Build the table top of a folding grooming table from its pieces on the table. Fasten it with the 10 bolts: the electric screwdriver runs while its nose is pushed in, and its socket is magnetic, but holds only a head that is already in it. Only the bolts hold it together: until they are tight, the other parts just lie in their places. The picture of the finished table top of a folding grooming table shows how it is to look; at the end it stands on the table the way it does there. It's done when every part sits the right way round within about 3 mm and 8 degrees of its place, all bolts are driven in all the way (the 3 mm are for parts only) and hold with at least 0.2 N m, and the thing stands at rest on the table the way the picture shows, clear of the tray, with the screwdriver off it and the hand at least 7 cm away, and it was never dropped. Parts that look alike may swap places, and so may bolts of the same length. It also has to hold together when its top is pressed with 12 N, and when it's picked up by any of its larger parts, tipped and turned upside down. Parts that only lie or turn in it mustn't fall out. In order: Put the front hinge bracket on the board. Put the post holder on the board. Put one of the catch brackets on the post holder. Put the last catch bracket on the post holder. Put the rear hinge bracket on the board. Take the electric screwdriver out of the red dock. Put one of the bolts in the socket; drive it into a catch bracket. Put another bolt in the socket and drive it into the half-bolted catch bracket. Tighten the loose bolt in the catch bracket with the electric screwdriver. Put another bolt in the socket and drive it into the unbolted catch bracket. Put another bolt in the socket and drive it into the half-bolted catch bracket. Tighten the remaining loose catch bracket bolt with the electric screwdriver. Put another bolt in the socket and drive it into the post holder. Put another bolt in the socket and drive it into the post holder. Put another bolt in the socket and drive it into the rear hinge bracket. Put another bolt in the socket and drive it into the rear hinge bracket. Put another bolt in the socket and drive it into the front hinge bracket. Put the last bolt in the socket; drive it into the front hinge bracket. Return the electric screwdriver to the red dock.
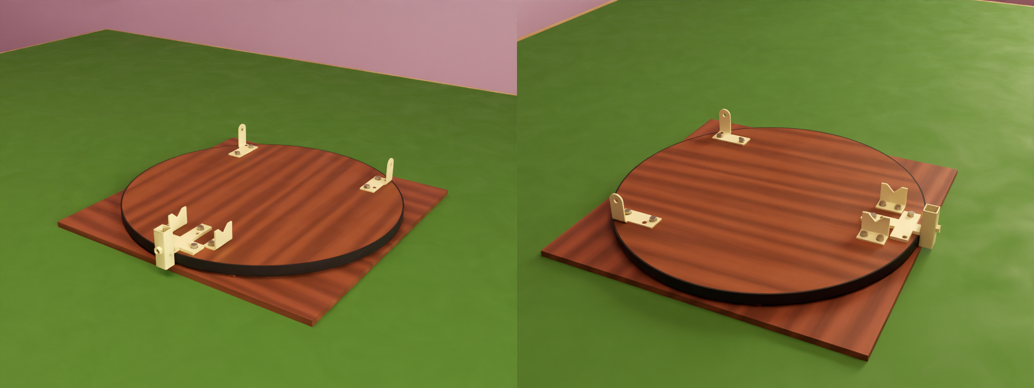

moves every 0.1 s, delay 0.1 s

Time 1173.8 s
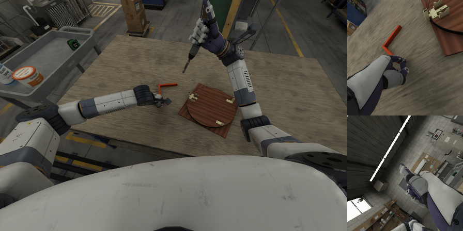C560 R520546356431462438448467579000t568594580i522537567m506532559r489529557l473536568e586609296 L479646345497599486478485404000t533422594i529391622m505460564r491462559l478462555e399584293

L500500500
Li500499500
hold
hold
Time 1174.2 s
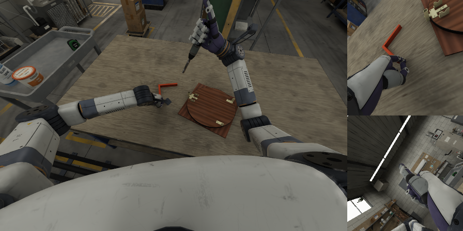C560 R520546356431462438448467579000t568594580i522537567m506532559r489529557l473536568e586609296 L479646345497599486478486404000t533422594i529390622m505460564r491462559l478462555e399584293

Li500499499
Li500500499
Li500499499
Li499500500
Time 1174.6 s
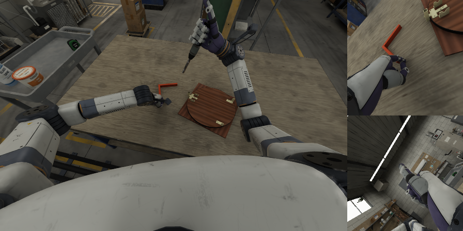C560 R520546356431462438448467579000t568594580i522537567m506532559r489529557l473536568e586609296 L479646345497599486478486404000t533422594i529390621m505460564r491462559l478462555e399584293

hold
L500500502
L502500505
L505500508
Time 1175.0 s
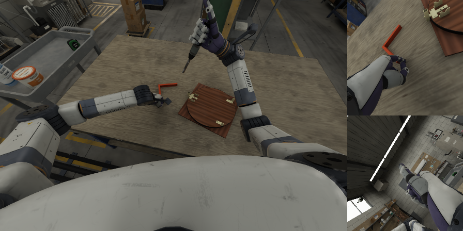C560 R520546356431462438448467579000t568594580i522537567m506532559r489529557l473536568e586609296 L479646345497599486478486404000t533422594i528390621m505460564r491462559l478462555e399584293

L507501510i501499500
L507501510i501499500
L507501510
L506501510
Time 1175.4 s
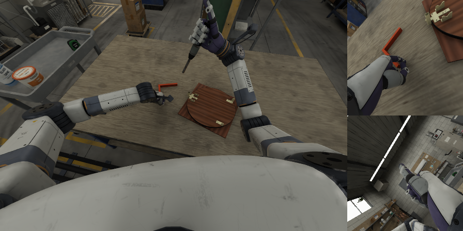C560 R520546356431462438448467579000t568594580i522537567m506532559r489529557l473536568e586609296 L482646349497599486478486404000t533422594i528391622m505460564r491462559l478462555e402584295

L506500510i501499499
L506501510
L507501511i501498499
L507501511
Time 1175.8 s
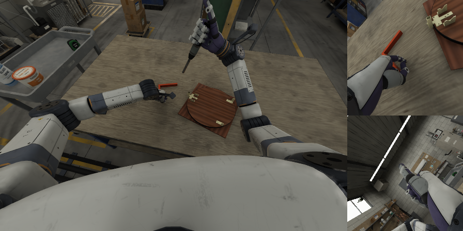C560 R520546356431462438448467579000t568594580i522537567m506532559r489529557l473536568e586609296 L484646353497599486478486404000t533422594i529391621m505460564r491462559l478462555e405584297

L507501510
L506501509
L506501510i500498499
L506500510
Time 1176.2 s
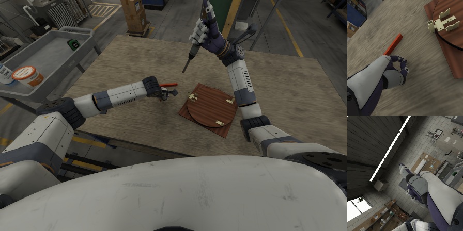C560 R520546356431462438448467579000t568594580i522537567m506532559r489529557l473536568e586609296 L487646357497599486478486404000t533422594i529391621m505460564r491462559l478462555e409584300

L507499510i500499500
L507498509i500501501
L507497508
L504495506
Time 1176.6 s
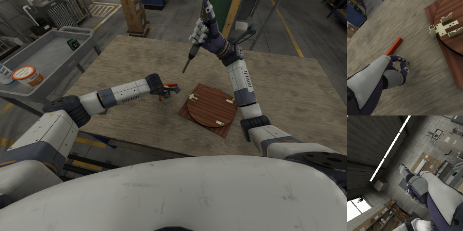C560 R520546356431462438448467579000t568594580i522537567m506532559r489529557l473536568e586609296 L490645361497599486478485404000t533422594i529389621m505460564r491462559l478462555e413584301

L501492502
L499489500
L499487499e497491503
L500487499
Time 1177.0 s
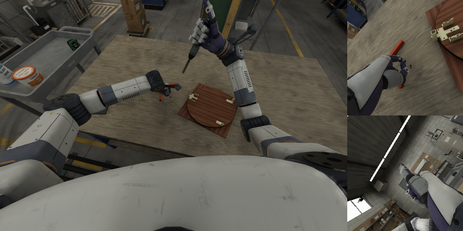C560 R520546356431462438448467579000t568594580i522537567m506532559r489529557l473536568e586609296 L490642362497599486478486404000t533422594i529390622m505460564r491462559l478462555e414583302

L500489499
L500489500
L500488500
L500487500
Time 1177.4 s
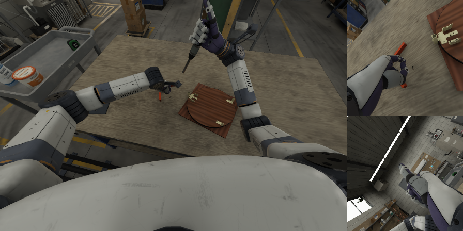C560 R520546356431462438448467579000t568594580i522537567m506532559r489529557l473536568e586609296 L490637362497599486478486404000t533422594i529390622m505460564r491462559l478462555e413580303

L499487500
L499487501
L500488501
L500489500
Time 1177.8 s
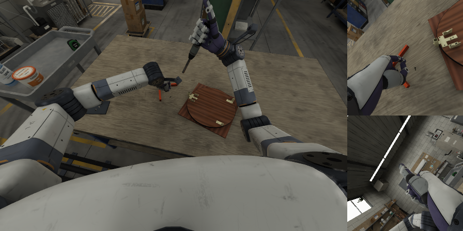C560 R520546356431462438448467579000t568594580i522537567m506532559r489529557l473536568e586609296 L490632362497599486478486404000t533422594i529390622m505460564r491462559l478462555e413578304

L501489499
L500489499
L500489500
L499489500
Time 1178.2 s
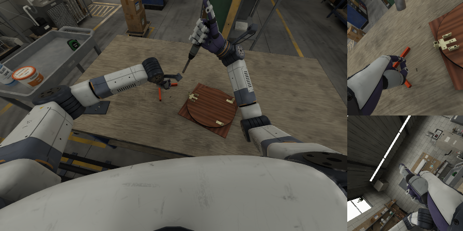C560 R520546356431462438448467579000t568594580i522537567m506532559r489529557l473536568e586609296 L490628362497599486478485404000t533422594i529390622m505460564r491462559l478462555e412576305

L500489500
L500491500
L501495500
hold
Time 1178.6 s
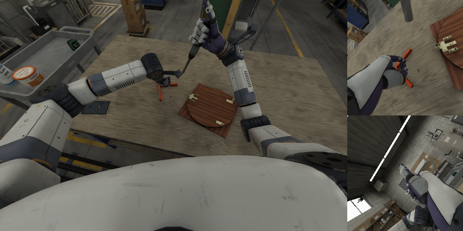C560 R520546356431462438448467579000t568594580i522537567m506532559r489529557l473536568e586609296 L490624362497599486478486404000t533422594i529390622m505460564r491462559l478462555e412574305

hold
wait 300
Lt500505507i498500500
Lt497524522i493501501m500500503r500500501
Lt491558532i490503502m501499505r500500502l500500501
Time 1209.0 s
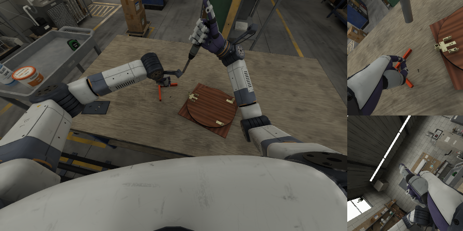C560 R520546356431462438448467579000t568594580i522537567m506532559r489529557l473536568e586609296 L490624362497599486478485404000t533425598i528390622m505460564r491462559l478462555e412574305

Lt487570523i491504502m501497508r500498505l501500502
Lt485564507i493504501m501497507r500499504l501499504
Lt490539496m500498505l501499502
Lr500499502
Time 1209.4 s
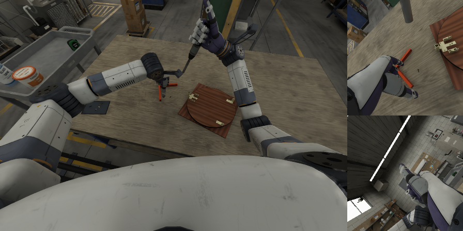C560 R520546356431462438448467579000t568594580i522537567m506532559r489529557l473536568e586609296 L490624362497599486478485404053t521493627i517394624m506457572r491461563l479462557e412574305

Lt498507498l500499501
hold
Lr499499501
Lt500495501i500503501l500500501
Li500511502
